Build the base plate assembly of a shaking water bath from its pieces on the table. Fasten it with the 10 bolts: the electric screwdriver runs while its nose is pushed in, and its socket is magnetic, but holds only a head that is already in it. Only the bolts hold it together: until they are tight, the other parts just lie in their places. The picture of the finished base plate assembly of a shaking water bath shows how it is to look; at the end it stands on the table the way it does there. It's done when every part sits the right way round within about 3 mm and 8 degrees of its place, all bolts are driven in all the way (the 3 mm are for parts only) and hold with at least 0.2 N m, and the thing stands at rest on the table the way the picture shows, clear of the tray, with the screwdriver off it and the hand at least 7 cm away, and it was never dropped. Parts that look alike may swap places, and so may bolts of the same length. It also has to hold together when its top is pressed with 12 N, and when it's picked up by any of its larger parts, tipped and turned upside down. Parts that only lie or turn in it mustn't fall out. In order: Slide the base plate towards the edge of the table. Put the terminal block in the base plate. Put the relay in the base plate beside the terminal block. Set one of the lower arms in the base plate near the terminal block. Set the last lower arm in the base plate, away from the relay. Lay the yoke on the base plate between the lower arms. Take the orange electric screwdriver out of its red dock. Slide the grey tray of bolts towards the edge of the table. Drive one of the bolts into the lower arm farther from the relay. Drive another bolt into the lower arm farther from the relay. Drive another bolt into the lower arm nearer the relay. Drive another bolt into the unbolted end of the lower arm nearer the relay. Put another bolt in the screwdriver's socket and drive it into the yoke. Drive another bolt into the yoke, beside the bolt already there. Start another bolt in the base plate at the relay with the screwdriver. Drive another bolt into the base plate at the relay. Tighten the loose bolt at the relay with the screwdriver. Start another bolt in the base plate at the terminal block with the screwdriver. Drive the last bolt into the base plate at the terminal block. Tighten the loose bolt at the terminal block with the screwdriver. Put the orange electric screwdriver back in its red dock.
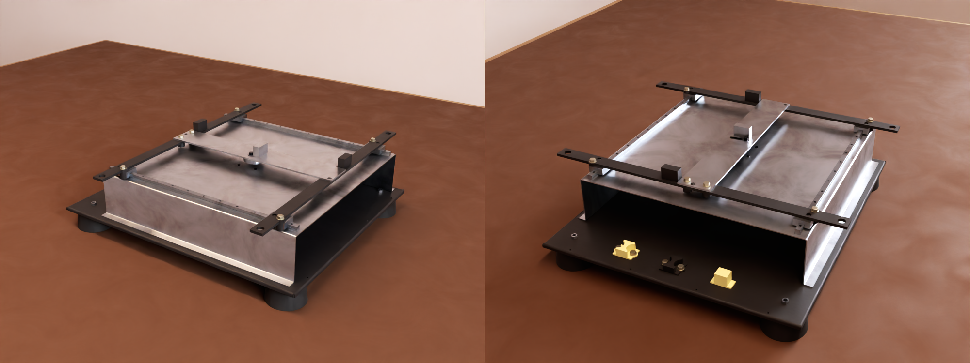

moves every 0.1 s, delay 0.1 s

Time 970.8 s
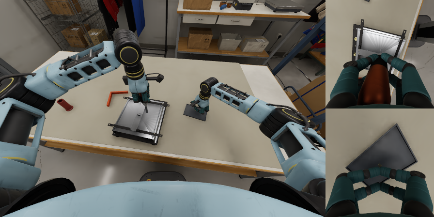C556 R560656349501600501448500585000t519496608i519505608m481505609r481495609e596582283 L479595325503600507499507400004t521510628i519490629m481498629r481508630e408560294 E500555

R499490497500501500500
R497484493500503500500
R494480488500506500500
R489479477500512500500
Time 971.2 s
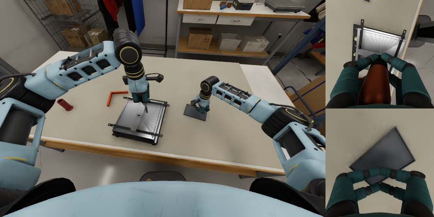C556 R560652348501600501450500586000t519496608i519505608m481505609r481495609e597582283 L479595325503600507499507400004t521510628i519490629m481498629r481508630e408560294 E500555

R485482465500517500500
R482488456499521501500
R480493452499523501500
R479496451499524502500
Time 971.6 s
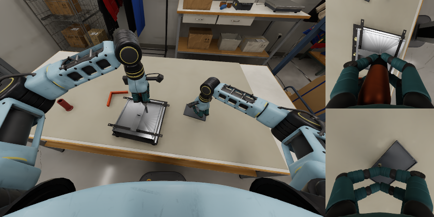C556 R554647336501600501468499595000t519496608i519505608m481505609r481495609e602581279 L479595325503600507499507400004t521510628i519490629m481498629r481508630e408560294 E500555

R478497451499524503500e511503486
R479497457498521505500
R481496466498516508500
R485496479498510512500 L501498498
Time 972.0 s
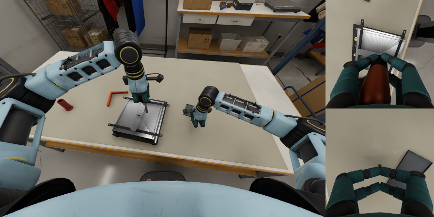C556 R547646321498600501494499600000t519496608i519505608m481505609r481495609e607582273 L479595325503600507499507400004t521510628i519490629m481498629r481508630e408560294 E500555

R488497489499505515500 L503498498500500498500
R490498496499502517500 L508499497500500496500
R491499499499501518500 L512500496500500494500
R491499500500500519500 L517501495500500492500
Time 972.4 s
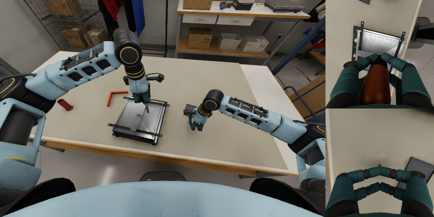C556 R541645317478598500501500600000t519496608i519505608m481505609r481495609e611582267 L481596324507600507499507400004t521510628i519490629m481498629r481508630e408560294 E500555

R492499500500500519500 L520501493500500491500
R492498500500500518500 L522502492500500489500
R492498499500500517500t500503498i500494496m500493495r500507495 L522502491500500489500
R491499498500500517500t500501500i500497499m500496498r500504498 L523503492500500488500
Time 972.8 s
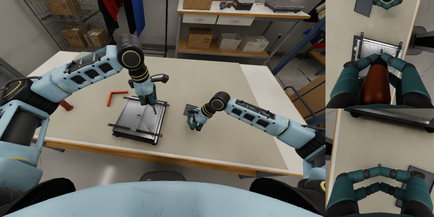C556 R538644318460591500501500600000t519496608i519505608m481505609r481495609e613582264 L488597322517598506500507400004t521510628i519490629m481498629r481508630e409562295 E500555

R490499498500500517500i500497498 L525503493500500488500
R490499499501500518500m500496497r500504497 L526503493500500488500
R490499499501500518500t500502499m500495497 L525502493500500488500
R490500499500500518500 L524502493501500489500
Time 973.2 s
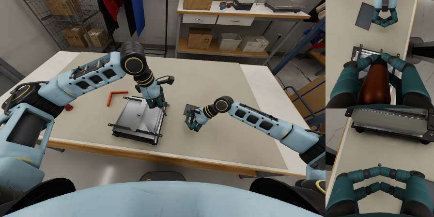C556 R535644318442581500501500600000t519496608i519505608m481506610r481494610e615583260 L497598320530595506501506400004t521510628i519490629m481498629r481508630e410566295 E500555

R490500499500500518500 L523502493501500489500
R489500498500500518500 L521504494500500491500
R489500498500500518500 L519506495500500492500
R490500499501501518500r500505497 L515509497
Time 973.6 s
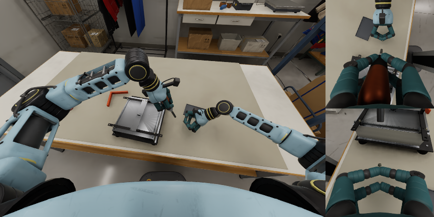C556 R531644318426567500501500600000t519496608i519505608m481506610r481494610e614586257 L506600318541591506501506400003t521510628i519490629m481498629r481508630e412570295 E500555

R491500500500501518500e494513496 L510512498500500497500
R492500500500501516500 L507512498
R492499499500500513500 L505511498
R493499498501500510500i500497498 L504508498
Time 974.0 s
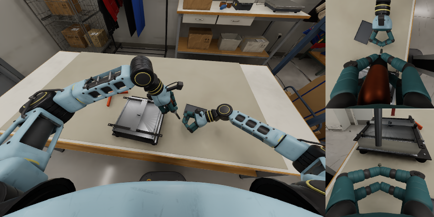C556 R527643318413549501501501600000t519496608i519505608m481506610r481494610e612591255 L510604318545589506502506400003t521510628i519490629m481498629r481508630e414574295 E500555

R494498499501500507500
Rm500495496r500505496 L500501499
R497498499500500502500t500503498i500496497m500494496r500506496
Ri500495497m500493495r500507495 L499499499
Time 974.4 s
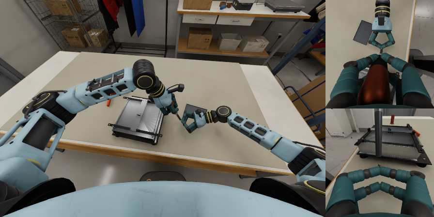C556 R526643318410543501501500600000t519496608i519505608m481506610r481494610e611593255 L511606318545589506502506400003t521510628i519490629m481498629r481508630e415574295 E500555

R498498499
Rt500504497i500494495m500492494r500508494
hold
Ri500493494m500491493r500509493
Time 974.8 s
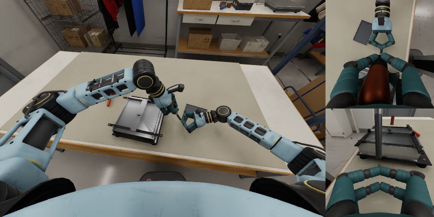C556 R525642318409542501501500600000t519496608i519505608m481506609r481495609e611593255 L511606318545589506502506400003t521510628i519490629m481498629r481508630e415574295 E500555

Rt500502498i500496497m500494496r500506496
Rt500502499i500497498m500495497r500505497
hold
hold
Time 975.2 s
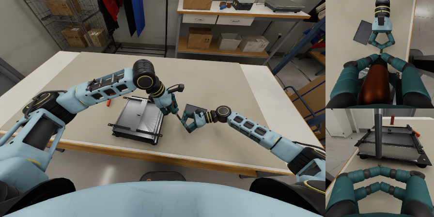C556 R525642318409542501501500600000t519496608i519505608m481506610r481494610e611593255 L511606318545589506502506400003t521510628i519490629m481498629r481508630e415574295 E500555

hold
Rt500503498i500496497m500494495r500506495
Ri500495497m500493495r500507495
Ri500494496
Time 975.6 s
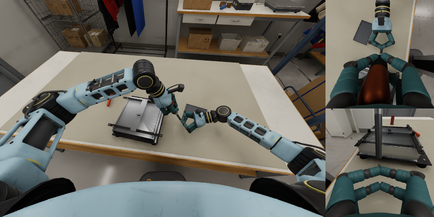C556 R525642318409542501501500600000t519496609i519505609m481506610r481495610e611593255 L511606318545589506502506400003t521510628i519490629m481498629r481508630e415574295 E500555

Rt500504497m500492494r500508494
Ri500493495
Rt500503498i500495496m500493495r500507495
Rt500502499i500497498m500495497r500505497
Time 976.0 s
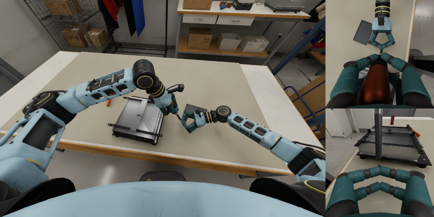C556 R525642318409542501501500600000t519496608i519505609m481506610r481495610e611593255 L511606318545589506502506400003t521510628i519490629m481498629r481508630e415574295 E500555

hold
hold
hold
hold
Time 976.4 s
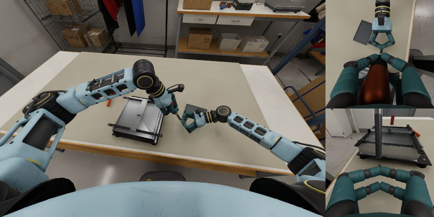C556 R525642318409542501501500600000t519497608i519505609m481506610r481494610e611593255 L511606318545589506502506400003t521510628i519490629m481498629r481508630e415574295 E500555

hold
hold
hold
Ri500496497m500494496r500506496
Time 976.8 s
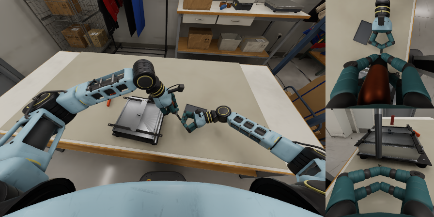C556 R525642318409542501501500600000t519496609i519505609m481506610r481494610e611593255 L511606318545589506502506400003t521510628i519490629m481498629r481508630e415574295 E500555

Rt500503498r500506495
Ri500495496m500493495r500507495
Rt500503497m500492494r500508494
Rt500504497i500494495
Ri500493495m500491494r500509494
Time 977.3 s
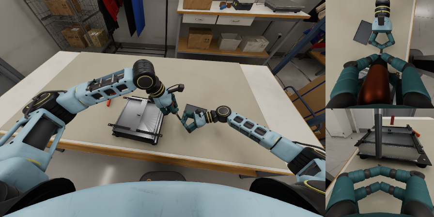C556 R525642318409542501501500600000t519496609i519505609m481506610r481495610e611593255 L511606318545589506502506400003t521510628i519490629m481498629r481508630e415574295 E500555

Rt500502499i500496498m500495496r500505496
hold
hold
hold
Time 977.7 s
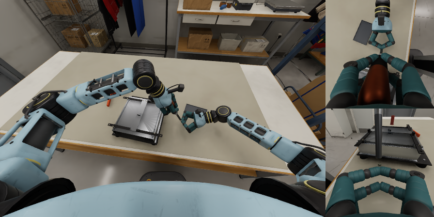C556 R525642318409542501501500600000t519496609i519505609m481506610r481495610e611593255 L511606318545589506502506400003t521510628i519490629m481498629r481508630e415574295 E500555

Ri500496497m500494496r500506496
Ri500495496m500493495r500507495
Rt500503498
Rt500504497i500494495m500492494r500508494
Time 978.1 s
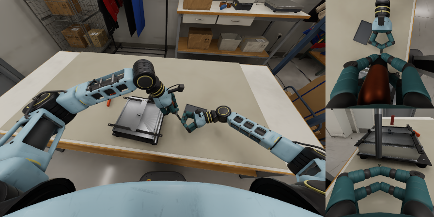C556 R525642318409542501501500600000t519496609i519505609m481506610r481495610e611593255 L511606318545589506502506400003t521510628i519490629m481498629r481508630e415574295 E500555

Ri500493495
Rt500504496i500493494m500491493r500509493
Rt500503498i500495496m500493495r500507495
Rt500502498i500496497m500495496r500505496
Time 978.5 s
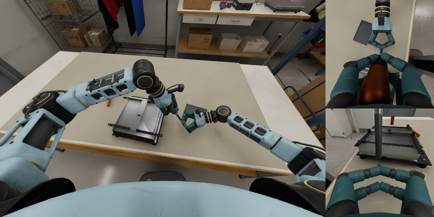C556 R525642318409542501501500600000t519496609i519505609m481506610r481495610e611593255 L511606318545589506502506400003t521510628i519490629m481498629r481508630e415574295 E500555

hold
hold
hold
R500497498t500503498m500494496r500506496
R499495498i500495496m500493495r500507495
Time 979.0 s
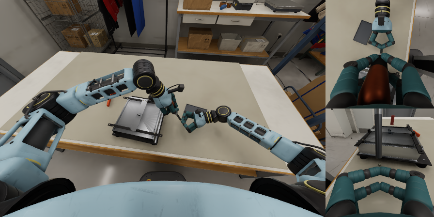C556 R525642318409542501501500600000t519496609i519505609m481506610r481495610e611593254 L511606318545589506502506400003t521510628i519490629m481498629r481508630e415574295 E500555

R499493498t500504498
R498494498500500501500t500504497i500494495m500492494r500508494
R498493499
R497494499t500502498i500496497m500495496r500505496
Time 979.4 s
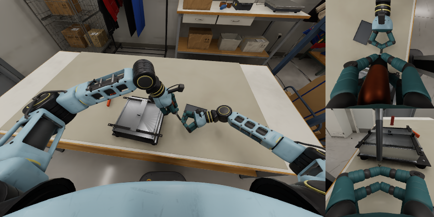C556 R525641317409542501501500600000t519496609i519505609m481506610r481495610e612592254 L511606318545589506502506400003t521510628i519490629m481498629r481508630e415574295 E500555

hold
R498497498
hold
R499498499
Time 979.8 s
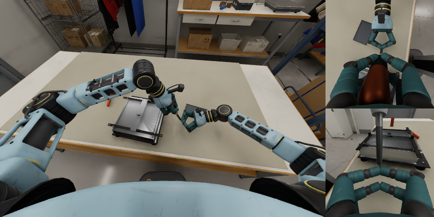C556 R525639317409542501501500600000t519496608i519505609m481506610r481495610e612592254 L511606318545589506502506400003t521510628i519490629m481498629r481508630e415574295 E500555

R498498499m500494496r500506496
Rt500503498i500495496m500493495r500507495
R498497499t500504498
Ri500494495m500492494r500508494
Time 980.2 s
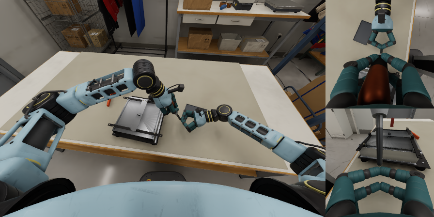C556 R524639317409542501501500600000t519496608i519505609m481506610r481495610e612592254 L511606318545589506502506400003t521510628i519490629m481498629r481508630e415574295 E500555

hold
Rt500504497
R498498499
R497498499
hold
